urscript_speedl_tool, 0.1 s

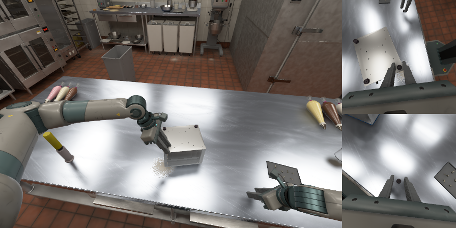R 379 727 239, -14 92 38, 93 0 36, 36. L -18 583 385, 42 91 -6, -15 0 -99, 25. Camera 753, 0 69 72, 100 0 0

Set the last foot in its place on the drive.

speedl(in_tool([-0.008, 0.004, 0.015, 0.00, 0.00, 0.00]), a=5) # right
rq_move(177) # right
speedl(in_tool([0.000, 0.000, 0.000, 0.00, 0.00, 0.00]), a=5) # left
rq_move(205) # left
